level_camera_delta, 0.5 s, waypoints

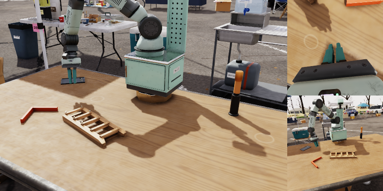R -383 516 1374, 3 96 -28, -99 0 -12, 12. Camera 616, 0 40 92, 100 0 0

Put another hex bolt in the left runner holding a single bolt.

R441508697455526500500
